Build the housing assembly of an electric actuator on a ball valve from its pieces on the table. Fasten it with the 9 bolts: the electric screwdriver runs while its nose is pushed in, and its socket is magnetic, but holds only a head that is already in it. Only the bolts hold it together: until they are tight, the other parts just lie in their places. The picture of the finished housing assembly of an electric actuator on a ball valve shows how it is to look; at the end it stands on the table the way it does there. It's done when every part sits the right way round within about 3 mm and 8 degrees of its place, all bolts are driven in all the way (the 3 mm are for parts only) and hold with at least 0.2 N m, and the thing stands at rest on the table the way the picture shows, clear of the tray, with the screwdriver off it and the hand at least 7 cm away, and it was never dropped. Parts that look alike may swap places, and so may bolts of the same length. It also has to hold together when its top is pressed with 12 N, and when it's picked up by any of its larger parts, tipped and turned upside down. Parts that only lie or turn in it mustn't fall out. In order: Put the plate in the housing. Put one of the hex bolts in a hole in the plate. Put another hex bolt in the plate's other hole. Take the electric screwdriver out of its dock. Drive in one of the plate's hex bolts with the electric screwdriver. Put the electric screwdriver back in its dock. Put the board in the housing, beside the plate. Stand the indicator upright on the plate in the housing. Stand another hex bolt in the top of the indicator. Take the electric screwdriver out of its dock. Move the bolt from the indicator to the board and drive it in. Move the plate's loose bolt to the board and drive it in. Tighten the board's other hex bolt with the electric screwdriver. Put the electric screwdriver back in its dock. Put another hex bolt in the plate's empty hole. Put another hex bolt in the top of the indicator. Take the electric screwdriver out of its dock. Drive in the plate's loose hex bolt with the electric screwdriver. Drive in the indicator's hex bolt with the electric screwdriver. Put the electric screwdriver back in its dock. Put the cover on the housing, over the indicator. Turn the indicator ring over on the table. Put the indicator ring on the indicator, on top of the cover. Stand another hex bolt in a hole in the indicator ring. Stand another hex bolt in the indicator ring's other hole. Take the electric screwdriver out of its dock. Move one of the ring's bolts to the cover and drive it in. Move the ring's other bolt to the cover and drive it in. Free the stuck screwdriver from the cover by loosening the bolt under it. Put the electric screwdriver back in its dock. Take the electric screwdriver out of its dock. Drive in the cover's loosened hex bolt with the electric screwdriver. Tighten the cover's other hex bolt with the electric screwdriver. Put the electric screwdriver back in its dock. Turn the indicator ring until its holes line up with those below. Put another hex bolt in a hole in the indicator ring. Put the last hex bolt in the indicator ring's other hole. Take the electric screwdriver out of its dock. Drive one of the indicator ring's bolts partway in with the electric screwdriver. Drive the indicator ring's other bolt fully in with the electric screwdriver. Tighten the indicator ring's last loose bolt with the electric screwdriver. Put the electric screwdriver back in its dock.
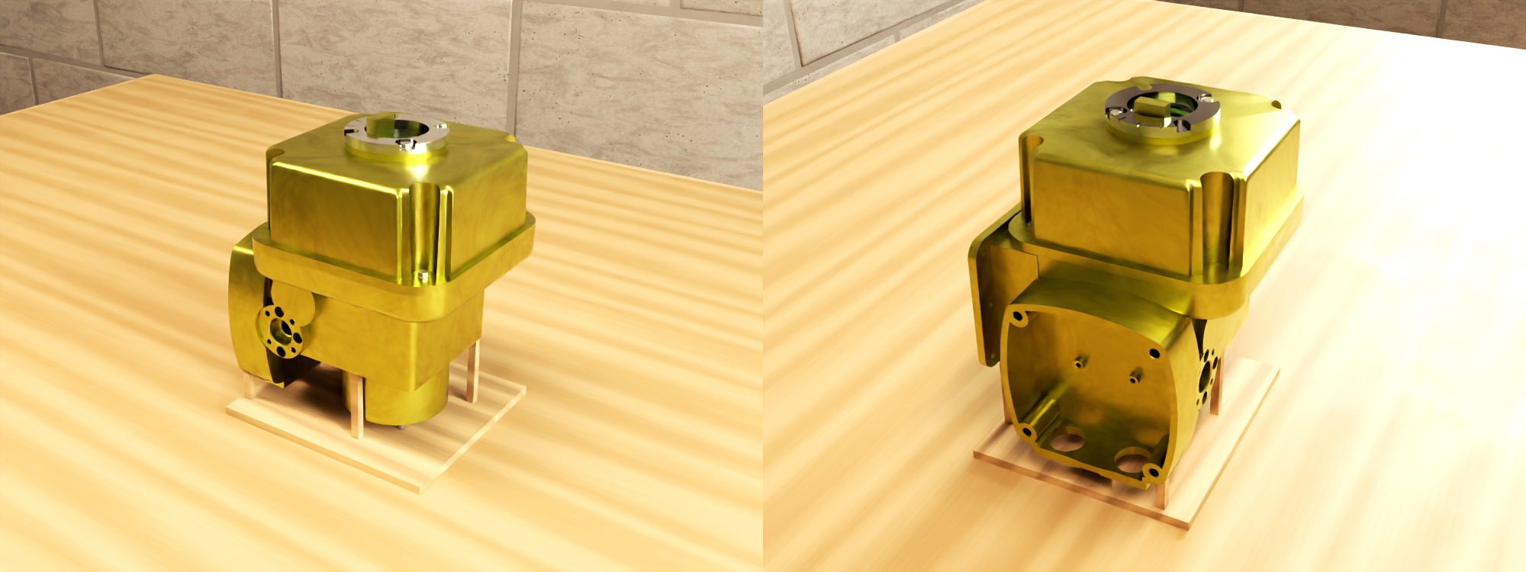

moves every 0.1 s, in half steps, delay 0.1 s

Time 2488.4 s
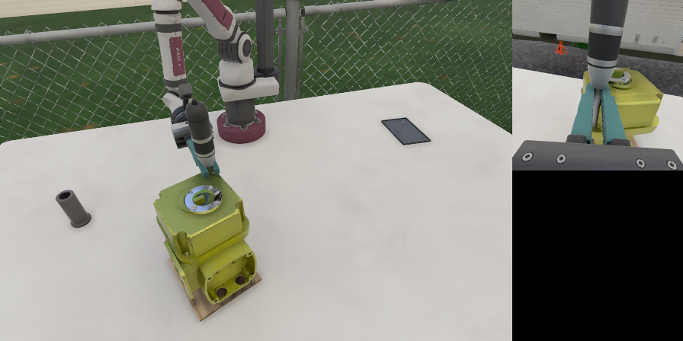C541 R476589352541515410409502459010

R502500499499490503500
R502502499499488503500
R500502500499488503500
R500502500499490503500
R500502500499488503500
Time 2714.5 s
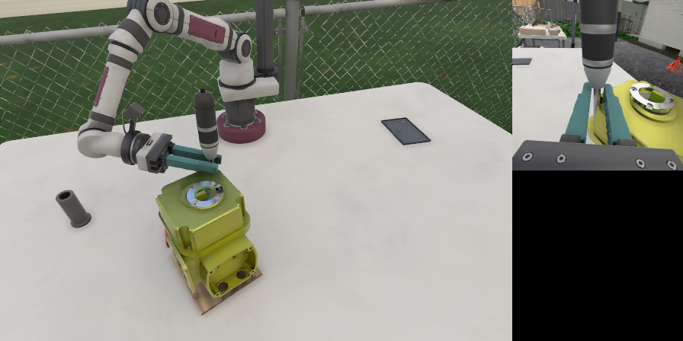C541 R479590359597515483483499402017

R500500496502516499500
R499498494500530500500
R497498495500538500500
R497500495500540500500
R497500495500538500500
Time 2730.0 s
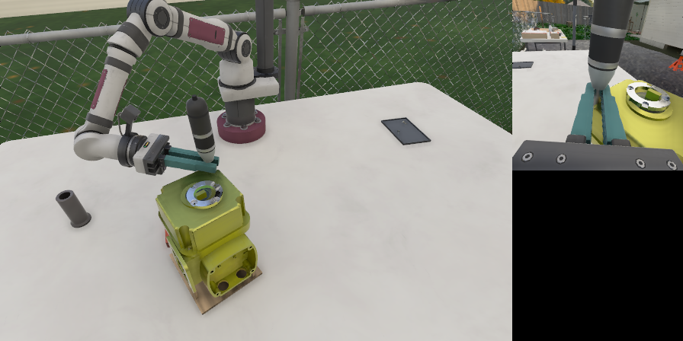C541 R478589358598514484483502401010

hold
hold
hold
hold
R496502497495502503514
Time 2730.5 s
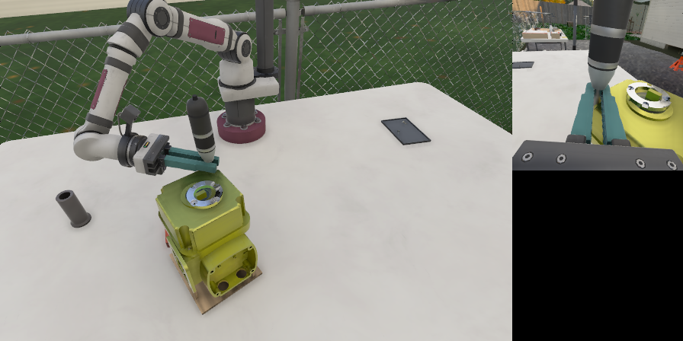C541 R478589358598514484483502401010

R496502497496500502507
R497502499496500502500
hold
hold
hold
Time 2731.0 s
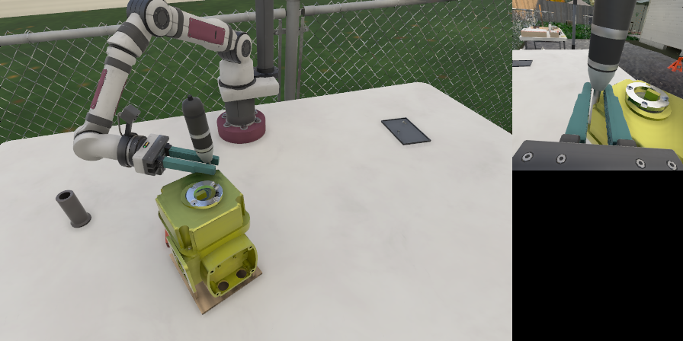C541 R478589358597515483483500401017

R500500500500504500500
R499500498500518500500
R498498496500530500500
R498500496500538500500
R498500496500538500500
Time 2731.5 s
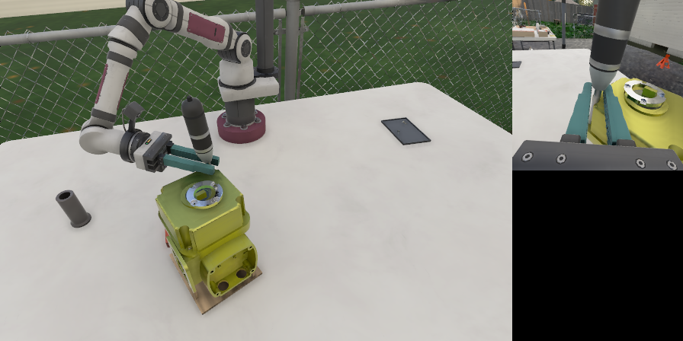C541 R478589357594515469468500405017

R497500495501538502500
R497500495501538502500
R497502495500538500500
R497500495500538500500
R497500495500538500500
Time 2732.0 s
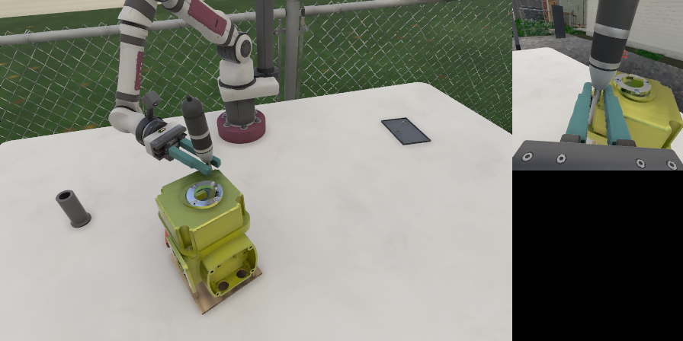C541 R477590356577515438437500422017

R498500496500538500500
R498500496500540500500
R496500497500540500500
R496500497500538500500
R495500496500538500500
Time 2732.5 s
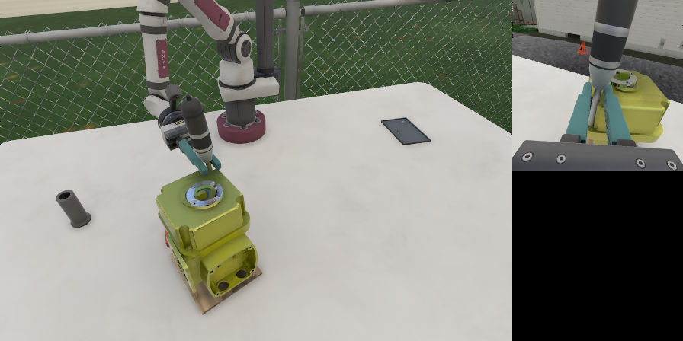C541 R476590355550515415414500450017

R495500496500540500500
R496500497500536500500
R497500499500522500500
hold
hold
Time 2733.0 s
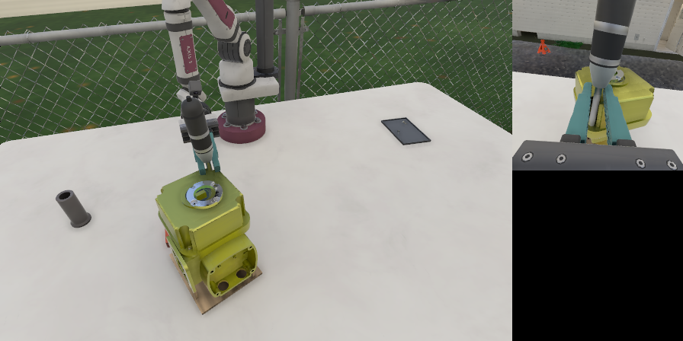C541 R475590355525515404403500475017

R500500500500500500483
hold
hold
hold
hold
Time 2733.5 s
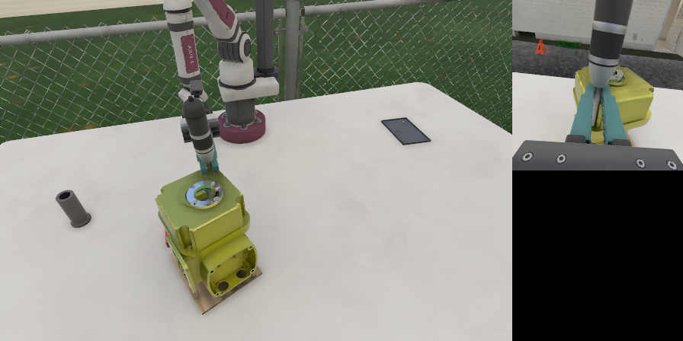C541 R475590355525515404403501475010

hold
R496498497499498503500
R499498498499486503500
R499498498497474504500
R502498499497468504500
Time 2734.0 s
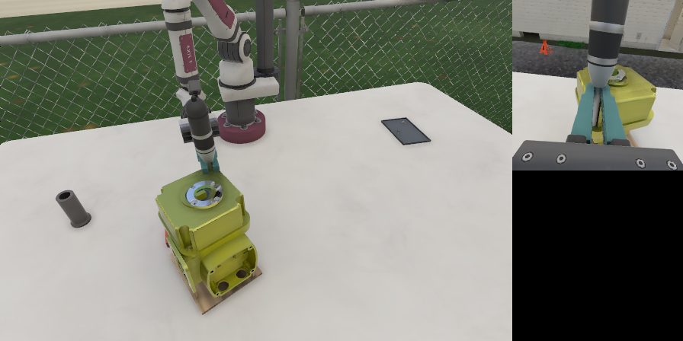C541 R476590355532515407405502468010

R502498499497468504500
R500498500497468504500
R500498500496466502500
R500498500497468504500
R502498499497468504500
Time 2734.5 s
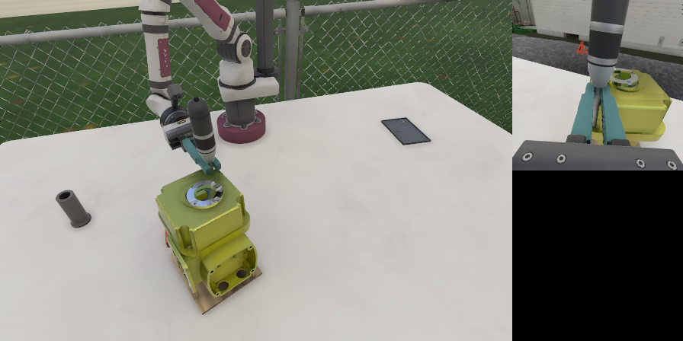C541 R477590355560515421420502440010

R502498499495468503500
R500498500495468503500
R501498502496468502500
R503498501496468502500
R503500501496468502500
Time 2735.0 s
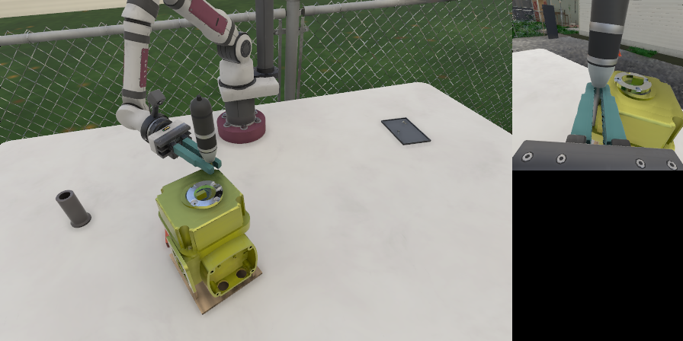C541 R478590357581515443442502419009

R503500501496468500500
R503500501496468500500
R503500501496466502500
R503500501496468502500
R501500502496472500500
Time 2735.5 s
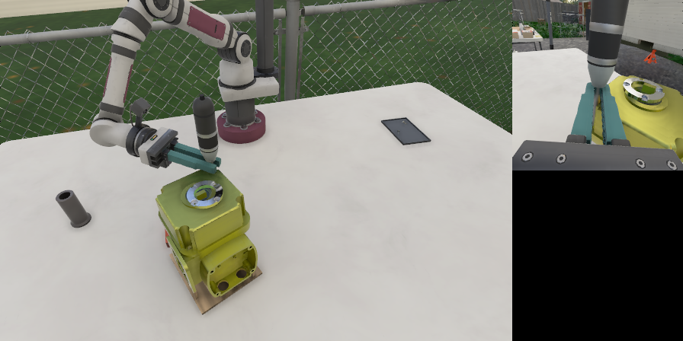C541 R479589358594515471470502405010

R502500499496482500500
hold
hold
hold
hold
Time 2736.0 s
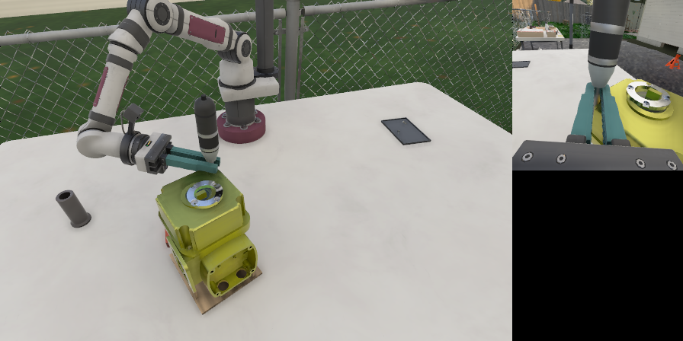C541 R479589358597515481481502402010

hold
hold
hold
hold
R500500500496500500515
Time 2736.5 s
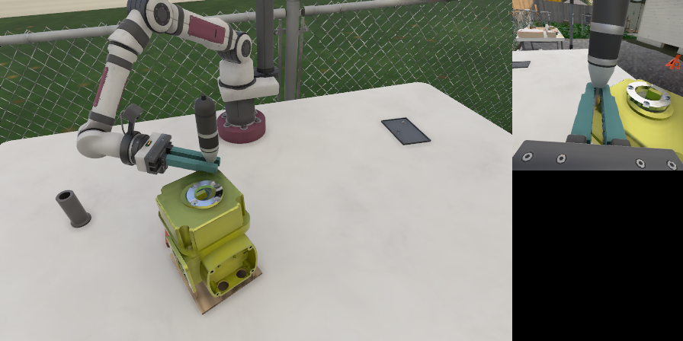C541 R479589358597515481481502402010

R501502497496502500507
hold
R500500500498500501500
hold
R499500498498512501500
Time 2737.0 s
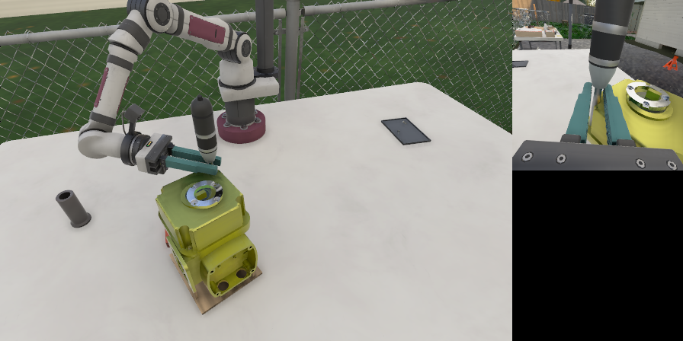C541 R479589358597515480480500402017

R500500496498526501500
R500498496500536500500
R498498496500538500500
R498500496500538500500
R498500496500538500500
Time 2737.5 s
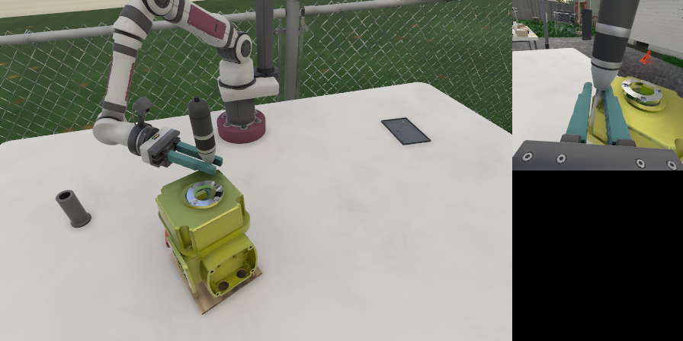C541 R478589357588515455455500411017

R500500496500538500500
R497500495500536500500
R497500495502536499500
R498500496502538499500
R498500496500538500500
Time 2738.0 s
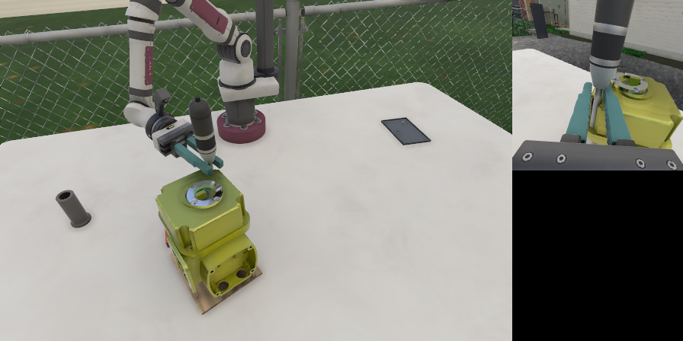C541 R478589355568515428427500432017

R495500496500538500500
R495500496500536500500
R496498497500538500500
R496500497500538500500
R495500498500536500500
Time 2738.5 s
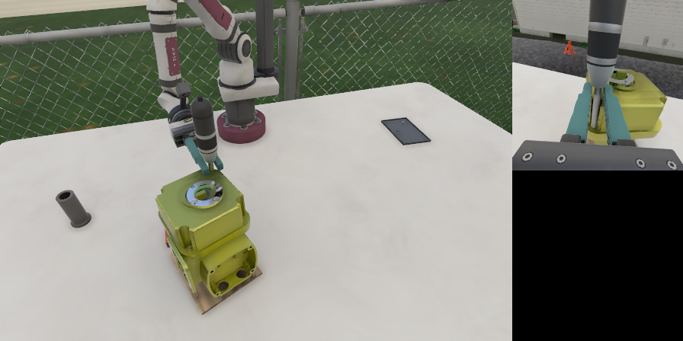C541 R477589355539515409408500461017

R495500498500526500500
hold
hold
R500500500500500500483
hold
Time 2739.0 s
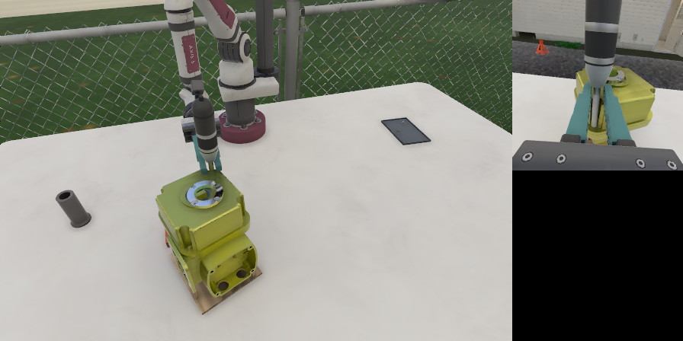C541 R476590355525515404403500475017

hold
hold
hold
hold
R502500499500498500500
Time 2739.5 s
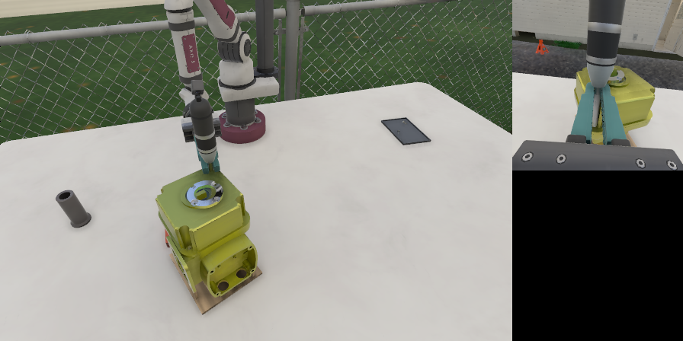C541 R476590355525515404403500475010

R502500499500488500500
R504500500499476498500
R504500500499470498500
R505500502500468500500
R504500500498468501500
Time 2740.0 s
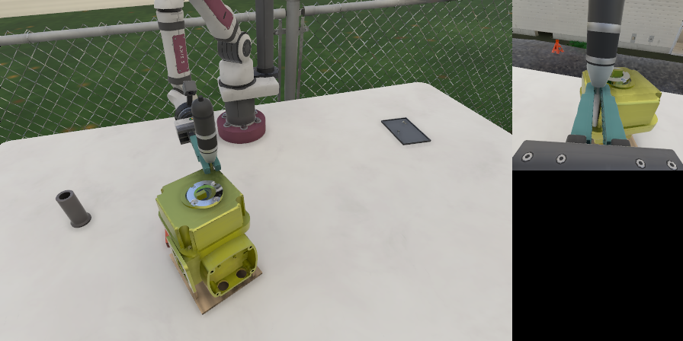C541 R477589355542516411409501458009

R505500502497468499500
R505500502499466498500
R505502502500466500500
R505502502500468500500
R504500503500468500500
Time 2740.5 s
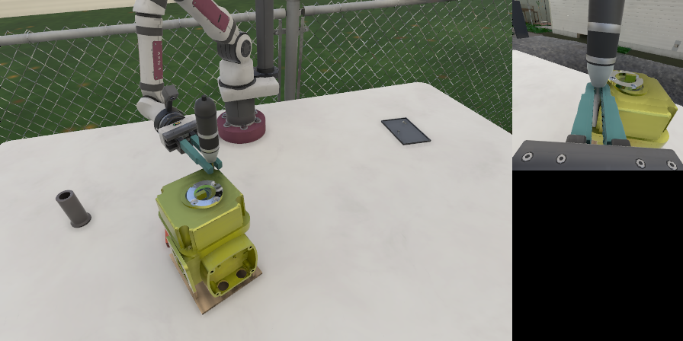C541 R478589356568515428427500431009

R504500503500468500500
R504500503499468498500
R505500504497468499500
R505500504499468498500
R504500503499468498500
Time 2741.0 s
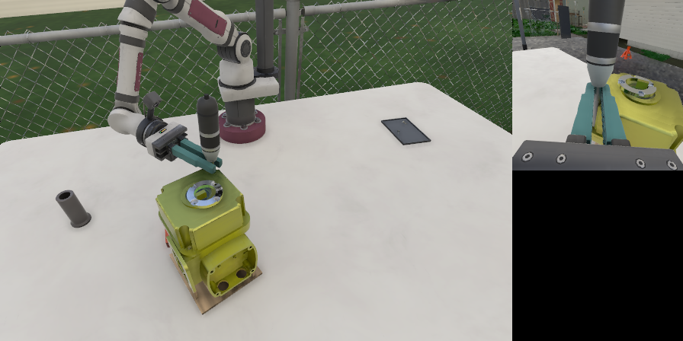C541 R478589357586515452452500413009

R505500504499468498500
R505500504500468500500
R505500504500468500500
R504502503500478500500
hold
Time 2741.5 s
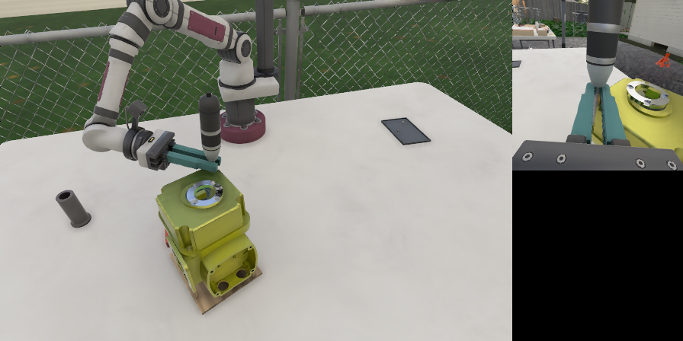C541 R479589359597516480479500402009

hold
hold
hold
hold
hold
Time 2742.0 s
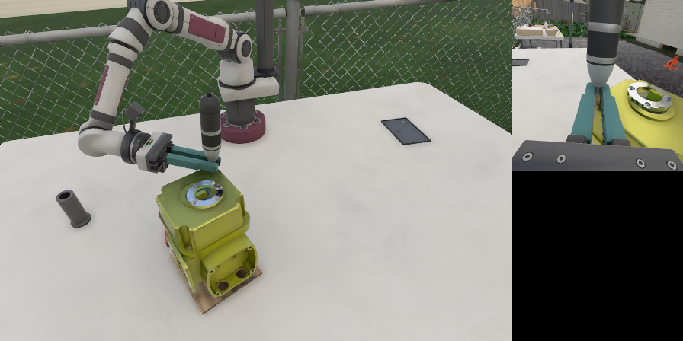C541 R479589359597516481480500402009

R503500501
hold
hold
R504500500501500497514
R504500500501500497507
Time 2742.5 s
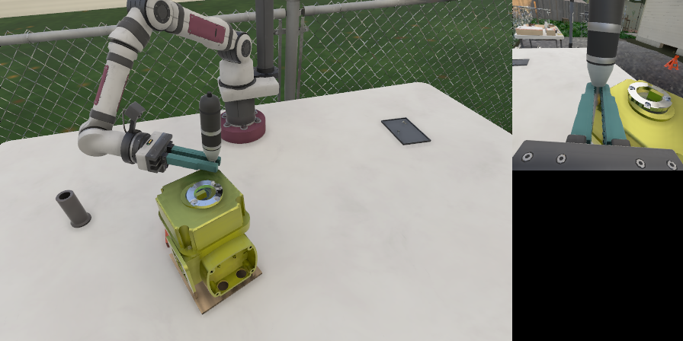C541 R479589359597516481481500402009

hold
hold
hold
hold
R499500498500506500500
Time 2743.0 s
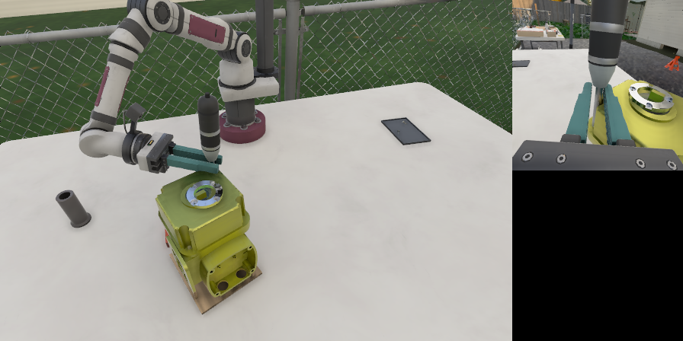C541 R479590359597515481481500402016

R498498496500520500500
R500498496498532501500
R500500496500538500500
R498500496500538500500
R498500496500538500500
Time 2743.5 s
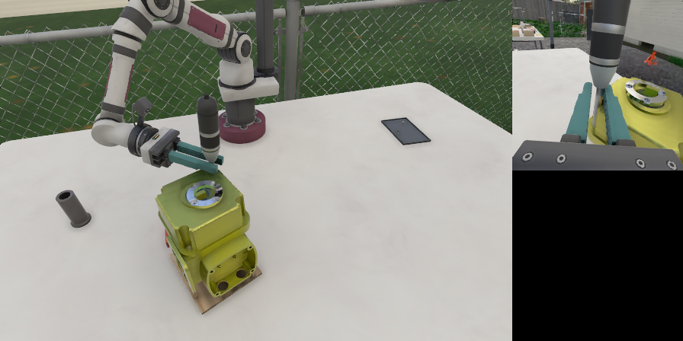C541 R479589358590515459458500409016

R498500496500538500500
R497500495501538502500
R497498495500538500500
R497498495500538500500
R497498495500538500500
